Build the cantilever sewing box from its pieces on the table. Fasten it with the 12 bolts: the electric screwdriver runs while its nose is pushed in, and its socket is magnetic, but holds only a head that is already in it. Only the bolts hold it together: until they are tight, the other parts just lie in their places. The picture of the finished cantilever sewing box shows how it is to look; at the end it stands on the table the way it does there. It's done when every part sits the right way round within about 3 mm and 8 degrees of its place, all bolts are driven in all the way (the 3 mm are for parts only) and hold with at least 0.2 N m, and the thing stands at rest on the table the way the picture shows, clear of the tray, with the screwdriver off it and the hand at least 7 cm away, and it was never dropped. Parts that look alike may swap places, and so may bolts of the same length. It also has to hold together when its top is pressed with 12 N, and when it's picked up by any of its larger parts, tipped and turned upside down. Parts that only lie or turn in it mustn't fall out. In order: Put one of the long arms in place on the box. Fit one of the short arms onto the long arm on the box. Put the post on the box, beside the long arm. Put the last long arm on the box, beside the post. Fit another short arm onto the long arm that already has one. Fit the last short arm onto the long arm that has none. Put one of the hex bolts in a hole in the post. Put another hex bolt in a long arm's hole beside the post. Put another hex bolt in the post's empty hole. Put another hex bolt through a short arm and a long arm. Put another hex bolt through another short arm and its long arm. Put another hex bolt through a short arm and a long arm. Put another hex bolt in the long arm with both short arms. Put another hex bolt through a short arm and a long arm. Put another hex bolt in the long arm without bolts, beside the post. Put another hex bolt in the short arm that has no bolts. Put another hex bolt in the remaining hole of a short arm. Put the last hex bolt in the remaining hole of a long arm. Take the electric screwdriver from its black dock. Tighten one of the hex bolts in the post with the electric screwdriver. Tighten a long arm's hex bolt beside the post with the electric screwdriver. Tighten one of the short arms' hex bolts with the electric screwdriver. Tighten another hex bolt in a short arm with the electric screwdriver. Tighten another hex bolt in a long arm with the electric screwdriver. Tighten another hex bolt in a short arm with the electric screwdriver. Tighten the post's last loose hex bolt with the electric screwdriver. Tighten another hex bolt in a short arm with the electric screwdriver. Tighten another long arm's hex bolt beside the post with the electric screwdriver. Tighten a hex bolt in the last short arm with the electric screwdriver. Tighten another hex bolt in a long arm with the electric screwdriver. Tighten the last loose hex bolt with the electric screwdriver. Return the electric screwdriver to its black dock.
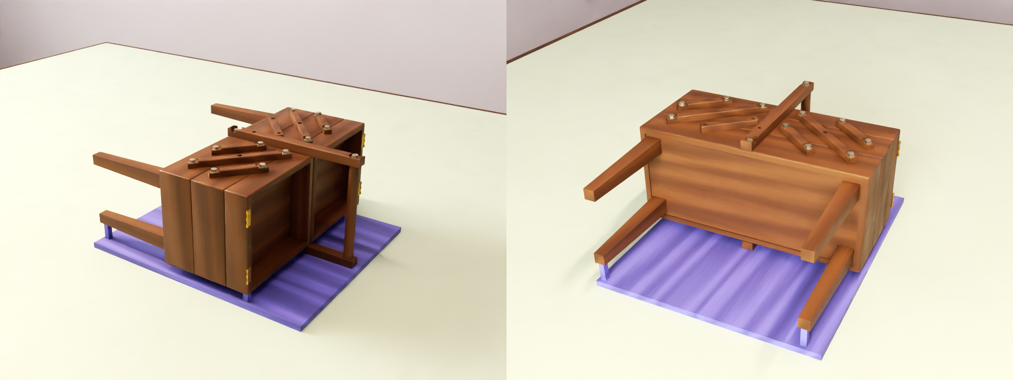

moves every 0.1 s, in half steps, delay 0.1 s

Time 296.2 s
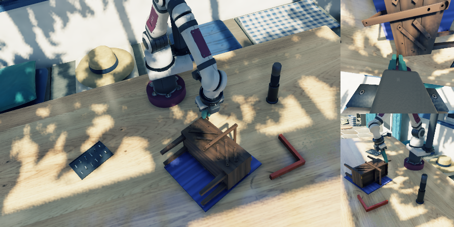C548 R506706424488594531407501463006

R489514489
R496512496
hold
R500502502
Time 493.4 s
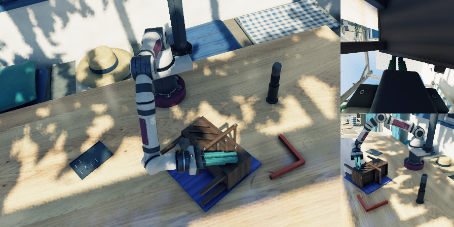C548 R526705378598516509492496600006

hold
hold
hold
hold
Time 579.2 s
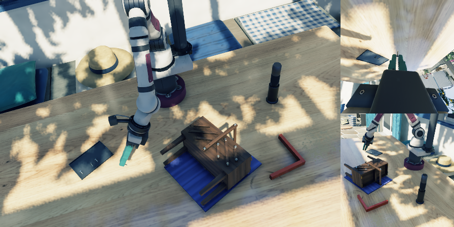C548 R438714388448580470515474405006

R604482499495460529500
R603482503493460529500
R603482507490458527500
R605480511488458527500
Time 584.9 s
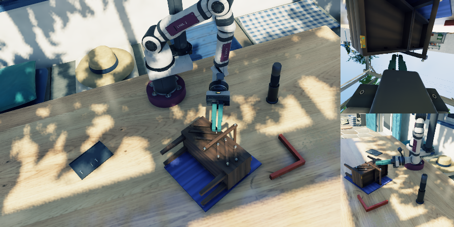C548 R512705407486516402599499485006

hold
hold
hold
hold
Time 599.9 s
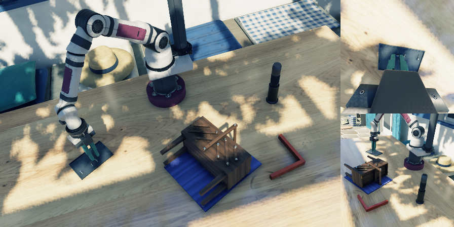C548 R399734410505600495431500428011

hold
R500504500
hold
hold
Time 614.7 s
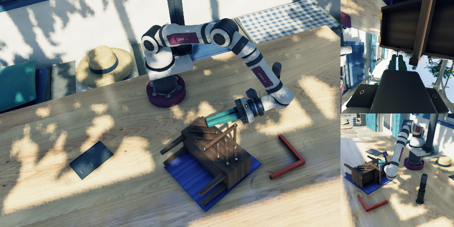C548 R506705416403522487514501401006

hold
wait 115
R500502500
R500506500
R500506500
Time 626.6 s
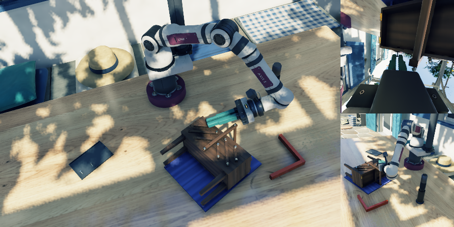C548 R506705416403522487514501401006

R500504500500500500515
R500502500500500500506
hold
hold
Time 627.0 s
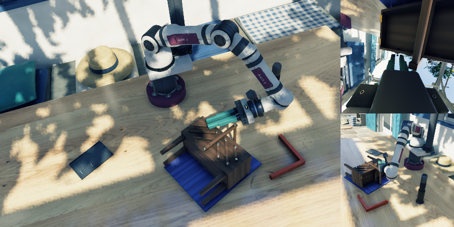C548 R506706416403522487514501401012

R500498500
R498482500500500498500
R492468497497502494500
R464472483490510483504
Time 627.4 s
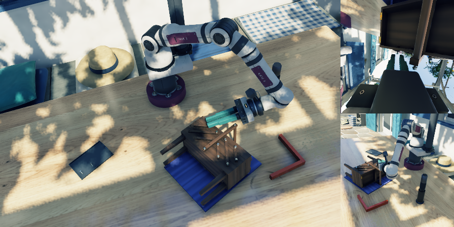C548 R506704416404523487514501401012

R435488470485518471500
R420502463481520466500
R414512461481522462497
R411518468481522462500
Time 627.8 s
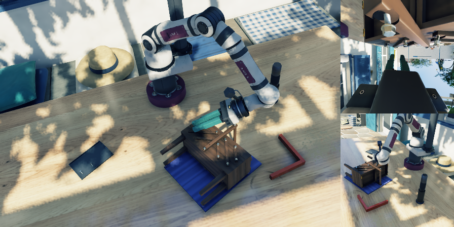C548 R492702409409542494501488401016

R409520474482520461500
R409522474483518463500
R407522474485518465500
R406522480485518465500
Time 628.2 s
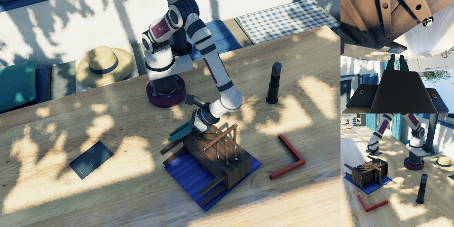C548 R470707402426567501479478405013

R408522484485518465500
R409522488487516467500
R407522492487516469500
R405522496487516469500
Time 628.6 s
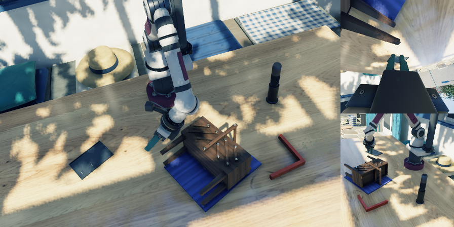C548 R453712400443582502463477410013

R405522498489516469500
R406524500489516471500
R406526502489516471500
R404530509492516473500
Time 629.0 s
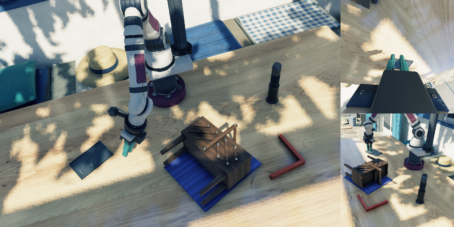C548 R431718400467594501445482419013

R405530513492514473500
R407530516492514475500
R409530518492516475500
R410534522494516474500
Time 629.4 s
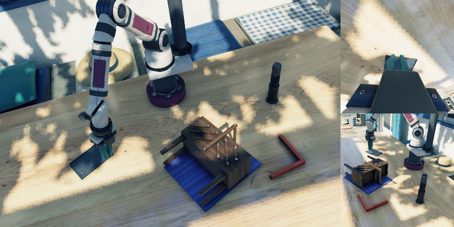C548 R414723402485599499435489425013

R412536522494516476500
R421540519494514480500
R437544516495510484500
R463542509497506490500
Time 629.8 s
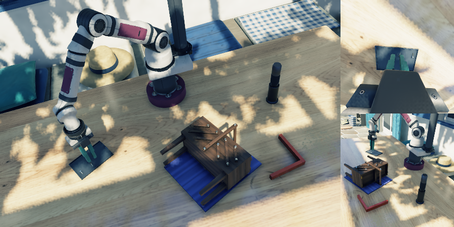C548 R397731406502600495425498433013

R486534503
R496526500
R498518500
hold
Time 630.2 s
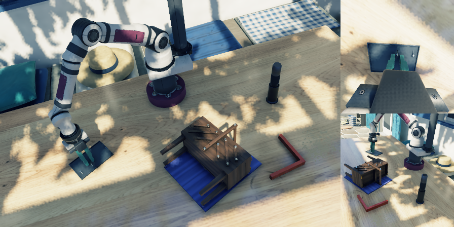C548 R394738407505600494424500435013

R500504502
hold
R500500500
hold
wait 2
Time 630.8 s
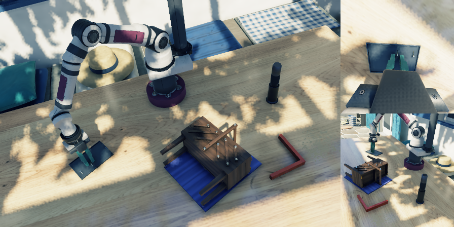C548 R394738407505600494424500435013

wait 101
R502494500500502500500
R502482498500504500500
R502486498500506500500
R502502498
R502512498500504500500
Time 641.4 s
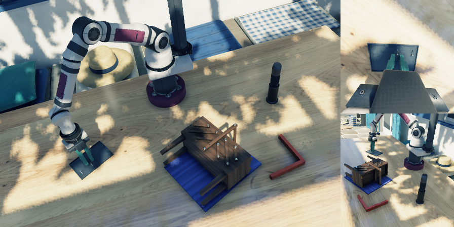C548 R394736407504600494422500437013

R502512498
R500508500
R500504500
hold
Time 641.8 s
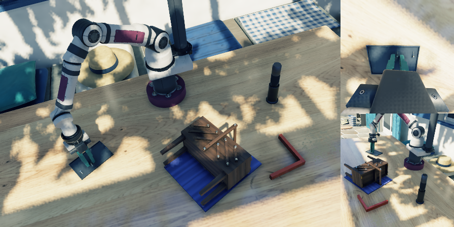C548 R394738406504600494421500438013

hold
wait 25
R500500500500500500487
hold
hold
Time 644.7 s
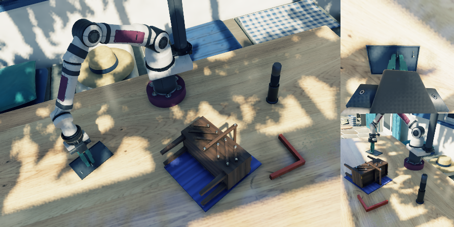C548 R394738406504600494422500438006

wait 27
R500498500
R504482500500498500500
R514464497500496504500
R537456491503490514500
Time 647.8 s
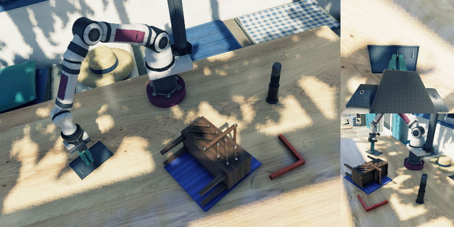C548 R395736406504600494422499437006

R563456484506482524500
R581462483509476531500
R591466484509474533500
R595468487509474533500
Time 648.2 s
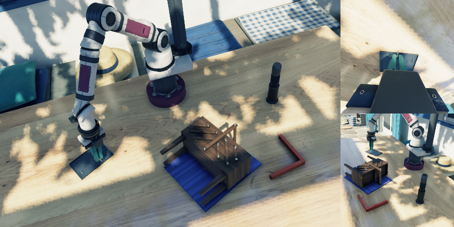C548 R411726403481598498435486425006

R596470493509474533500
R596470497509474533500
R598468499509474535500
R597470501509474535500
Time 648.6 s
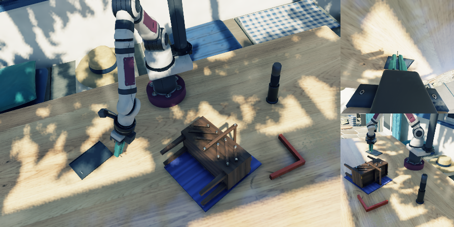C548 R429720402459591498453477415006

R597470503509474537500
R595472508511472537500
R595472510511472537500
R596474514509472537500
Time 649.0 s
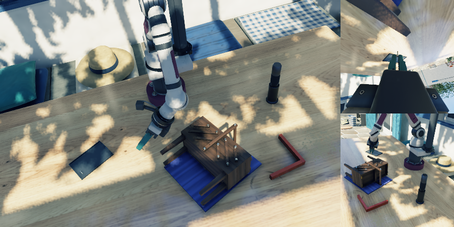C548 R449713404436577492479473406006

R596474518510472539500
R596472522512472541500
R595472526512472541500
R593472532512470543500
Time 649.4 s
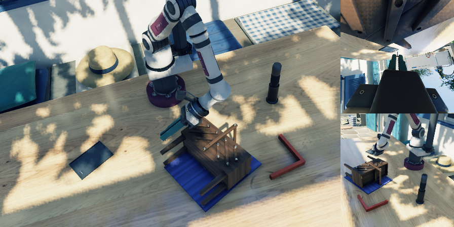C548 R470707408419556481508478403006

R594474536512470543500
R588478536510472543500
R579484533510474539500
R558498525509480529500
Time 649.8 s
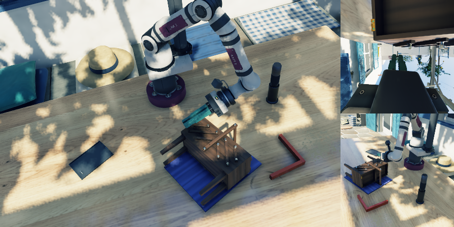C548 R489701415412531465534491406006

R533510515506488518500
R515516507503496508500
R504516504
R500510502
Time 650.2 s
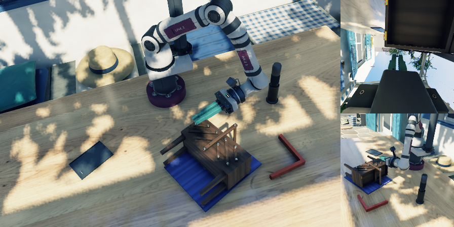C548 R495703418412522459542498409006

hold
hold
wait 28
R498502500
hold
